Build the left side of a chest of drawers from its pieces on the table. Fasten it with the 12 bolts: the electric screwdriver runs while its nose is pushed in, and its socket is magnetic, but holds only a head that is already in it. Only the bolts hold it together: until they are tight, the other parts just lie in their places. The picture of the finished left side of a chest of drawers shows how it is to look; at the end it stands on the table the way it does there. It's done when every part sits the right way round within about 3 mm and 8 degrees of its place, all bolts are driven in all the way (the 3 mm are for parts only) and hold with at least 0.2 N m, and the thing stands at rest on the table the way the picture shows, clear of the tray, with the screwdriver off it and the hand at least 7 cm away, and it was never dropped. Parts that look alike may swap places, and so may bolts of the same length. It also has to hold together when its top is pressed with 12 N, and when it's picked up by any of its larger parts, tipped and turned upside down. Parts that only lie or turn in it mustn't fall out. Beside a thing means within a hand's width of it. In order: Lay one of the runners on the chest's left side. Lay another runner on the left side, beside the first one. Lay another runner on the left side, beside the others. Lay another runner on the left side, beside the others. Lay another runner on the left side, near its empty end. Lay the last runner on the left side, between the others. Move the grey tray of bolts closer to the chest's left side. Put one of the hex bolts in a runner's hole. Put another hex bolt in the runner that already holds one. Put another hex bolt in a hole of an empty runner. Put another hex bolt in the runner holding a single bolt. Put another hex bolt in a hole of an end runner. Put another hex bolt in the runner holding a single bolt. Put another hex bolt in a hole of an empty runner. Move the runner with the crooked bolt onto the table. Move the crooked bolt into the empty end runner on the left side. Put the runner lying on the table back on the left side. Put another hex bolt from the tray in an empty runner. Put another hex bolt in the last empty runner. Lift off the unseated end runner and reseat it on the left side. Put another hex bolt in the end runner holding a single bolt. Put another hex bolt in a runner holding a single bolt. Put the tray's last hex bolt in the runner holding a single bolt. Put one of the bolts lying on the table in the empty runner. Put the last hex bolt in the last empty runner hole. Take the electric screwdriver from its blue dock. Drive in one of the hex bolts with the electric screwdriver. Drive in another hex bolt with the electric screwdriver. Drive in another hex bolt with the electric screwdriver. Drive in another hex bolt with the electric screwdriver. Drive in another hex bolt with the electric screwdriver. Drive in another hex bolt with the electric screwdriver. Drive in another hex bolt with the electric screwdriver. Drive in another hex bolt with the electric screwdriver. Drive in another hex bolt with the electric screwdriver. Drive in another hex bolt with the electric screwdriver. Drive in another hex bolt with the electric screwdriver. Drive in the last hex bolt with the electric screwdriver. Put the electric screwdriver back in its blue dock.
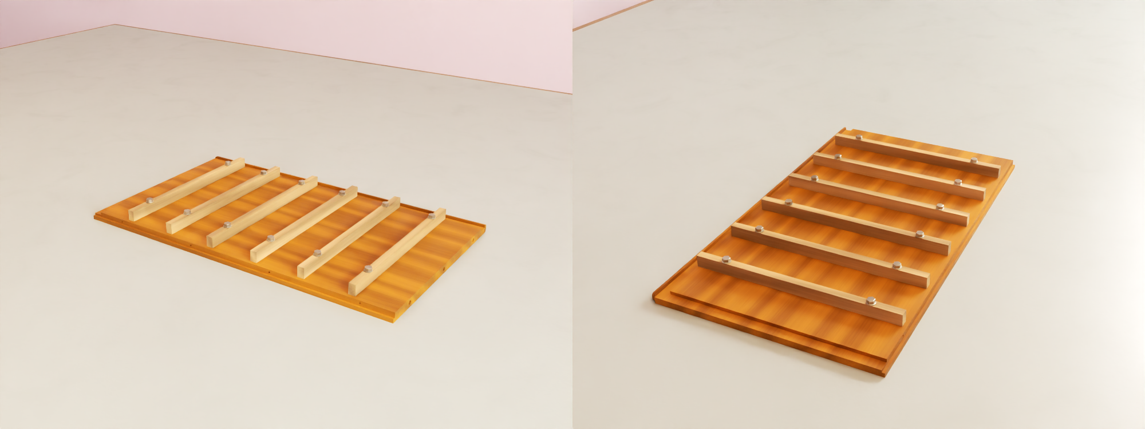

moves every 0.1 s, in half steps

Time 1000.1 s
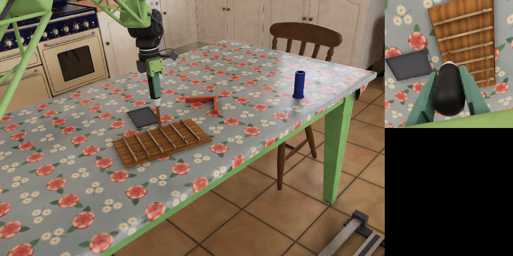C530 R458624518500600500544500410036e430503422

hold
hold
hold
hold
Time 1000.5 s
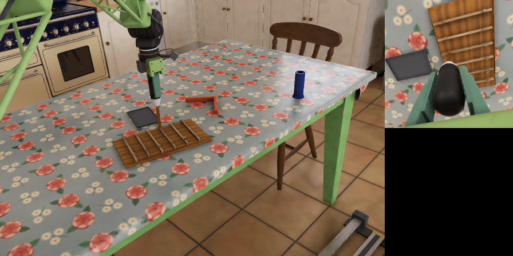C530 R458624518500600500544500410036e430503422

hold
R500510500
hold
hold
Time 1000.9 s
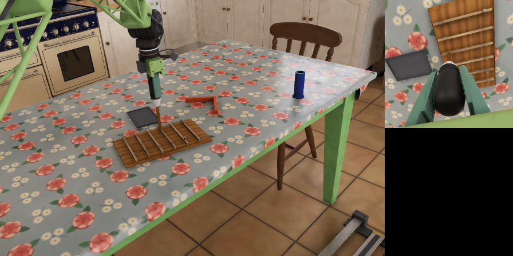C530 R458624518500600500544500410036e430503422

R500510500
hold
hold
R500510500
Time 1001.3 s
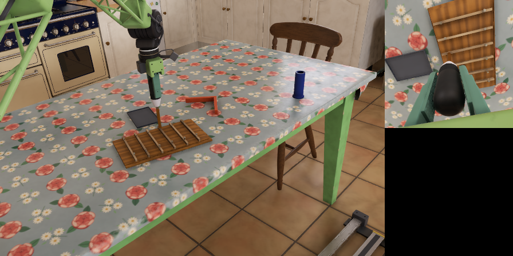C530 R458624518500600500544500410036e430503422

R500512500
hold
hold
hold
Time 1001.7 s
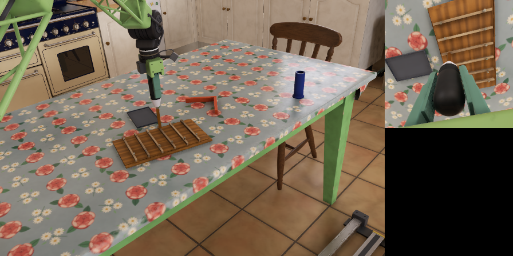C530 R458624518500600500544500410036e430503422

hold
hold
hold
R500514500
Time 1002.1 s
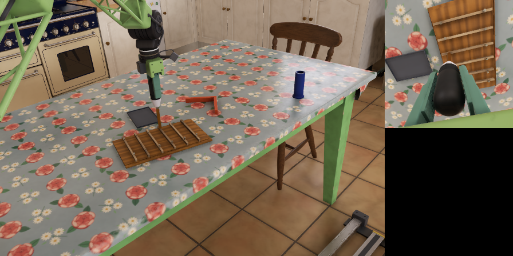C530 R458624518500600500544500410036e430503422

R500518500
R500520500
hold
R500522502
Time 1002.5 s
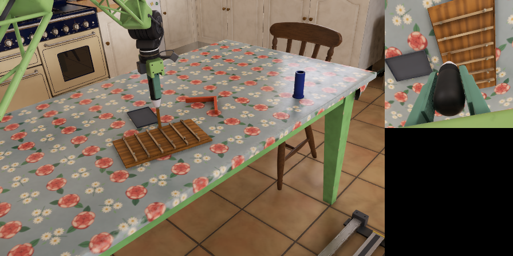C530 R459625518500600500544501410036e430504422

hold
hold
R500524500
hold
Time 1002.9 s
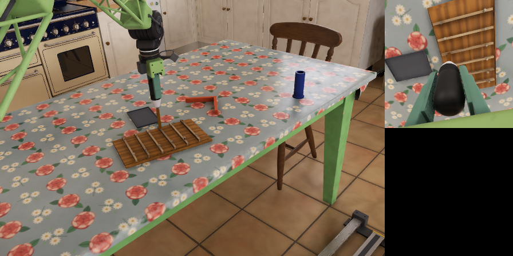C530 R459625518499600500544500410036e430504422

R500522500
hold
hold
R500522502
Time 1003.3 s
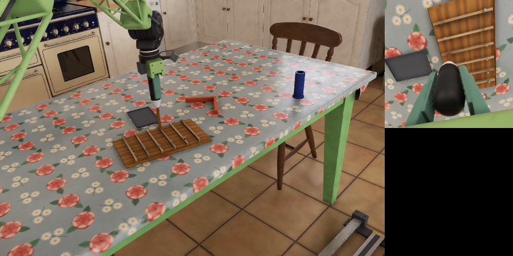C530 R459625518500600500544500410036e430504422

hold
R500522500
R500524500
hold
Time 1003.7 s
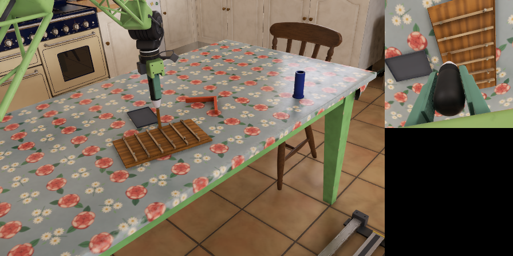C530 R459625518500600500544500410036e430504422

hold
hold
hold
hold
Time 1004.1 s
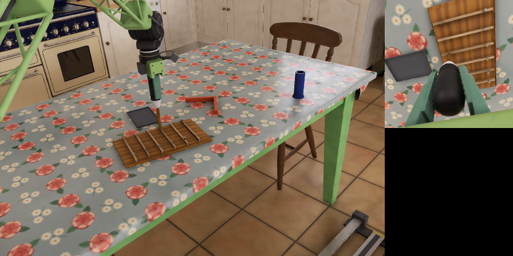C530 R459625518499600500544500410036e430504422

hold
hold
R500524500
hold
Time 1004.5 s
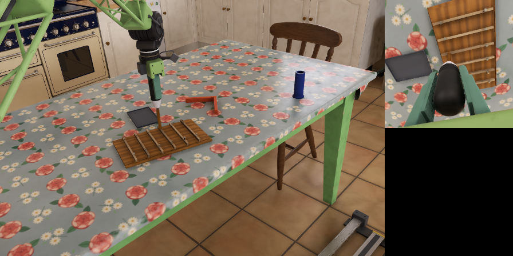C530 R459625518499600500544501410036e430504422

hold
hold
R500524502
hold
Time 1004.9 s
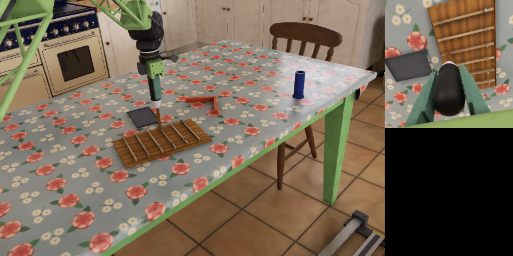C530 R459625518500600500545500411036e430504422

hold
hold
hold
hold
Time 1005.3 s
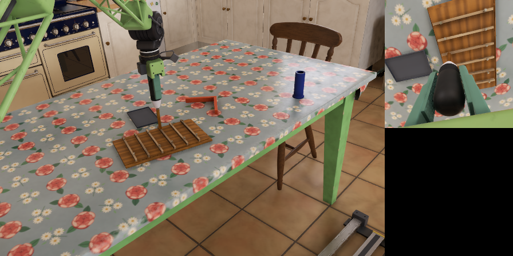C530 R459625518499600500544500410036e430504422

R500522498502500502500
R503520491506500501500
R506518485511500504500
R509516478513500506500
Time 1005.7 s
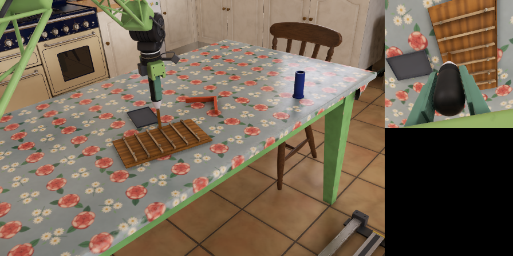C530 R459625516497600506544506410036e432501420

R512516472515500508500
R515516469515500508500
R515516469513500508500
R513514470513500506500
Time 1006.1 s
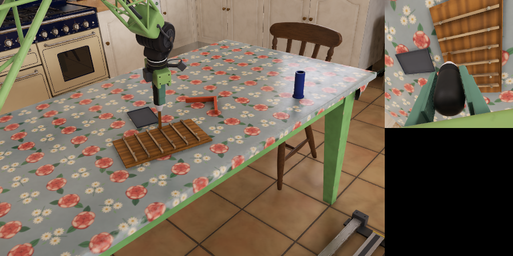C530 R462626511488597523543526413036e437494412

R512512472511500504500
R508510476507500503500
R507510483502500502500
R502504489498500498500
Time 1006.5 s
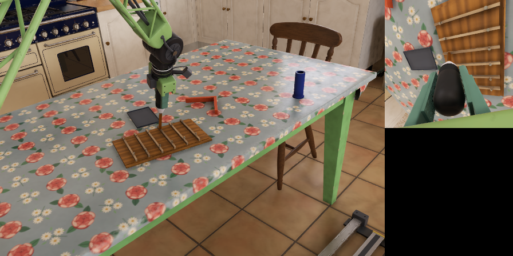C530 R463627507483592535541539417036e441490407

R499498496
R500490500496500499500
R503482504496500499500
R505472505493500497500
